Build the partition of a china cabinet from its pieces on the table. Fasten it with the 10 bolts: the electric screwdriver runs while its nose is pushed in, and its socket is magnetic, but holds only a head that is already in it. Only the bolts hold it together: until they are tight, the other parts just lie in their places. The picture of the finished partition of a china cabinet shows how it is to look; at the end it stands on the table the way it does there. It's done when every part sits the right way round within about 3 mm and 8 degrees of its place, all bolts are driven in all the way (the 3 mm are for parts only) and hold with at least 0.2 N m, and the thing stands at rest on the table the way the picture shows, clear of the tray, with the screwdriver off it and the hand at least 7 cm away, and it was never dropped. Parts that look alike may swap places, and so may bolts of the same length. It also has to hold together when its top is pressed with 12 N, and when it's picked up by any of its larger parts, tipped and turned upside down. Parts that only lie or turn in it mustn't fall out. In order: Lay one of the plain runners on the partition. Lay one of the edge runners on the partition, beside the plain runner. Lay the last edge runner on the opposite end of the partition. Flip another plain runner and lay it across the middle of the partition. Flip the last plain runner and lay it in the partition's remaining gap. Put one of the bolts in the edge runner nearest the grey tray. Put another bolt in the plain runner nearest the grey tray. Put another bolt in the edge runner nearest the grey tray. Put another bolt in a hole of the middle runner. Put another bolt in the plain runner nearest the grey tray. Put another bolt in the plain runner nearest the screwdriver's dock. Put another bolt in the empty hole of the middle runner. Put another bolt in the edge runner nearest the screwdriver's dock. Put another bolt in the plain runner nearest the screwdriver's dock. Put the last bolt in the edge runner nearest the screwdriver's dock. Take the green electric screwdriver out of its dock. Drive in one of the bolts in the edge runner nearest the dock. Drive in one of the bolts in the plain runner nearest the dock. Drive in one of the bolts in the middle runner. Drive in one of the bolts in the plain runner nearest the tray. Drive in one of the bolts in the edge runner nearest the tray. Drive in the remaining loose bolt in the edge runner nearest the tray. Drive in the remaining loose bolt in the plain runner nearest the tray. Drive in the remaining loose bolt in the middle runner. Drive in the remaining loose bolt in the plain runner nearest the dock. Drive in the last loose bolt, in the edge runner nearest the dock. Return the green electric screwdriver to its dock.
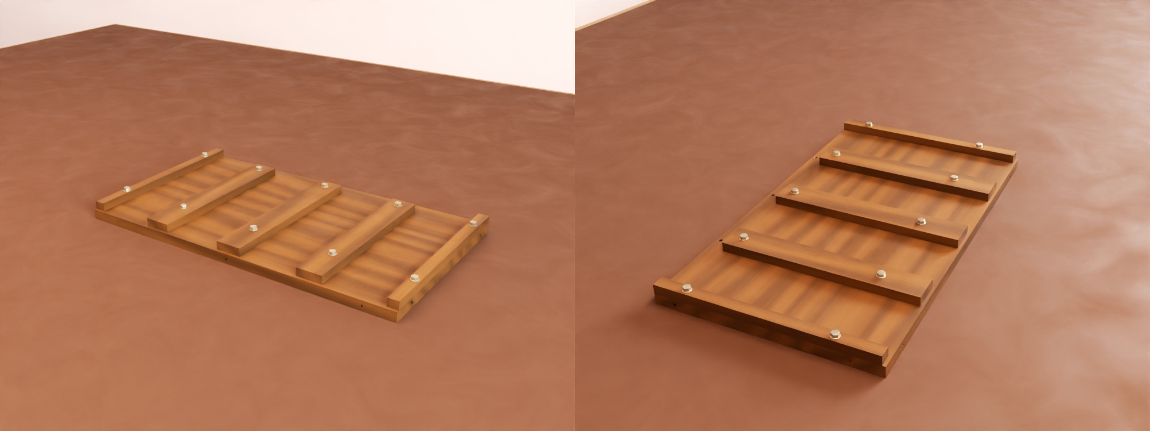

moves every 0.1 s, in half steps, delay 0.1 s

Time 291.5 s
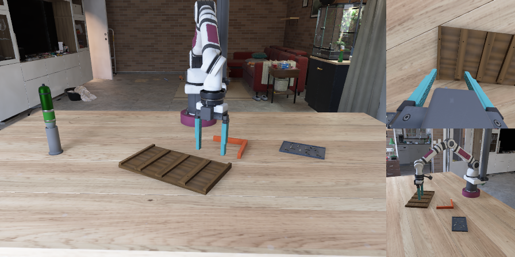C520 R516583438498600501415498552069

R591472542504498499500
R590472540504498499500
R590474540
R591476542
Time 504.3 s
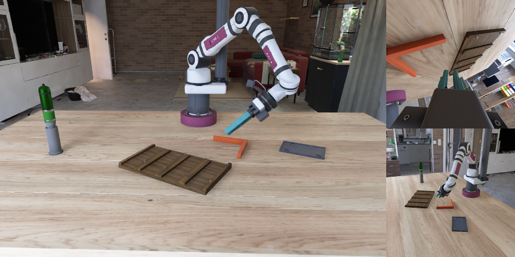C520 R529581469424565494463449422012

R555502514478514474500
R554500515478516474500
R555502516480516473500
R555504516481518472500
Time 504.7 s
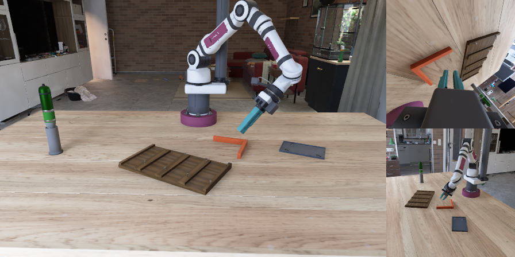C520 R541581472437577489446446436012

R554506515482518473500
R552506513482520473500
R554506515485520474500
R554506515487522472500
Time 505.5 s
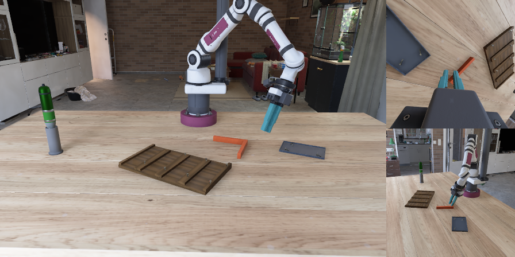C520 R564583478464592483414460467012

R559510516492524473500
R561510514494524472500
R560512517494524472500
R560514520495524474500
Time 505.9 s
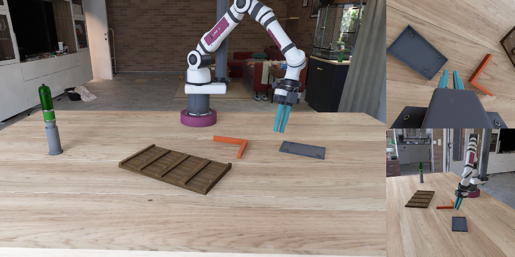C520 R578585482482597483403479489012

R556516521498522477500
R549520518499520478500
R538530514500516483500
R528536511500510487500
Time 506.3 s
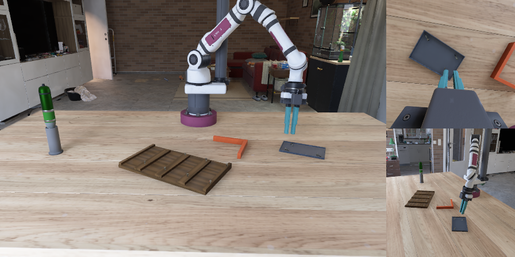C520 R590589486494598482400495505012

R515534506500506493500
R504528502500502497500
R501518502
hold
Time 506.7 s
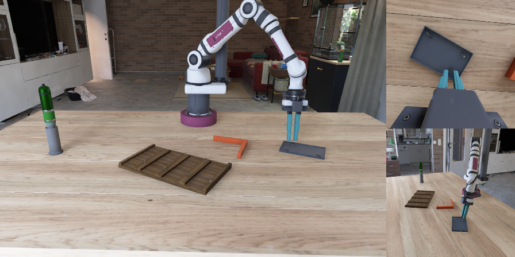C520 R592595487497598483400499509012

hold
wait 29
R500502500
R500512500
R502520499
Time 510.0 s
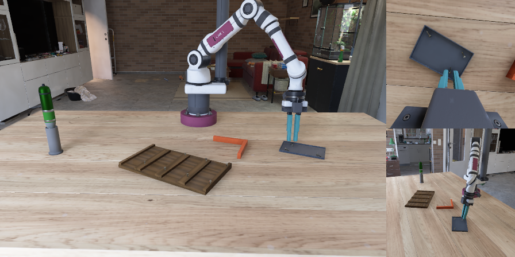C520 R593596487498599483400499509012

R502518499500502500500
R500512500
R500506500
R500504500
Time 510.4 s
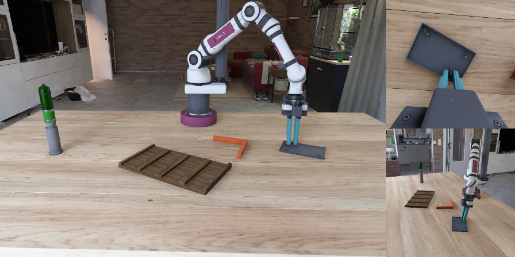C520 R593600487498599483400499510012

R500504500500500500497
hold
hold
R500504500500500500497
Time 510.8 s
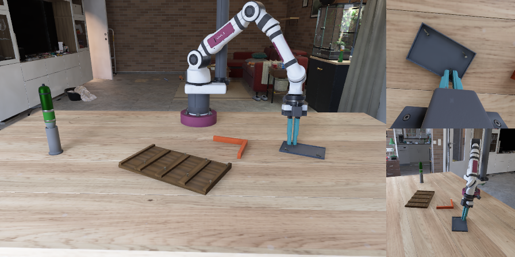C520 R593600487498599483400499510008

hold
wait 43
R499488498
R495466496501498502500
R473452488500492507500
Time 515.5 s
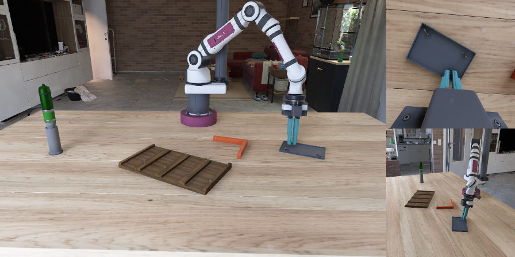C520 R593599487498599483400499510006

R443450478499484516500
R424460475502478523500
R414472475503474528500
R412480476504474529500
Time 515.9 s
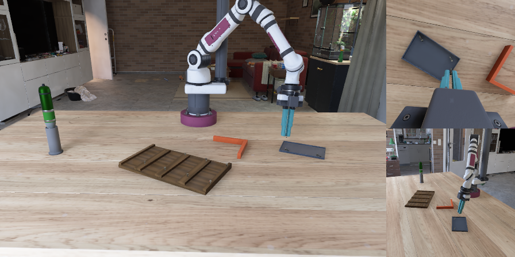C520 R582589483490598483401490499006

R416484478506474528500
R417486482509474528500
R418488484509476528500
R422488486510476530500
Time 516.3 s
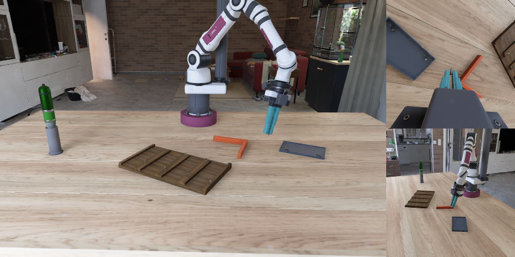C520 R566586479477596484405474481006

R425488486512476529500
R425488486513476528500
R428490487513476528500
R429490486516478528500
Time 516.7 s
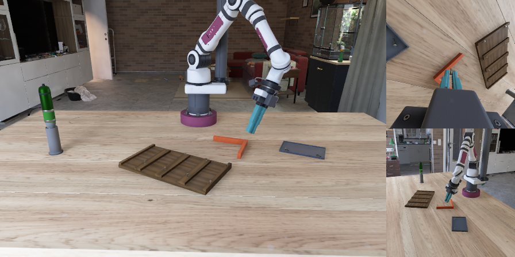C520 R547583475460590486419457460006

R431490484518478527500
R431492484518478527500
R431494484520480527500
R431494484522482526500
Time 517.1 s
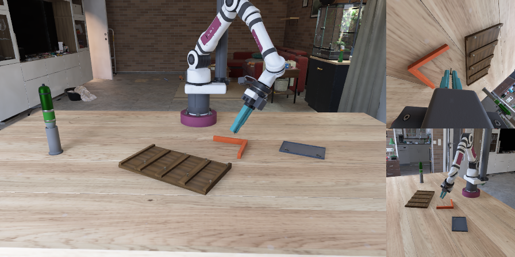C520 R534581472447584488434451444006

R431496484522482526500
R430496483522482526500
R430496483525484526500
R427496482526486525500
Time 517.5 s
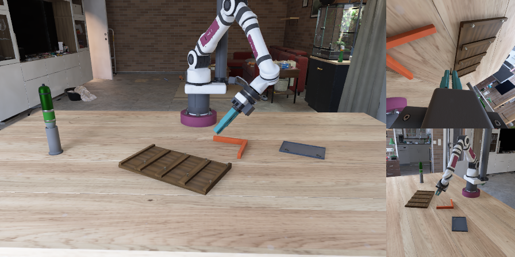C520 R519580469434575493451450428006

R427496482527486522500
R422498479528488521500
R418500477530490523500
R409504475530494523500
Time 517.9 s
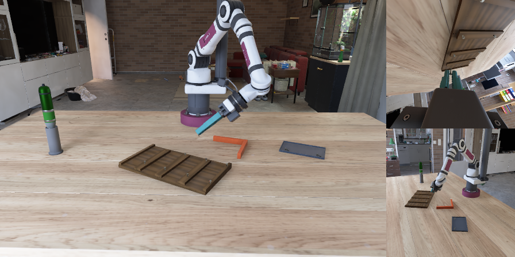C520 R501579464422562501469461413006

R402504473531496522500
R398508474530498520500
R396512475528500517500
R399516478524504515500
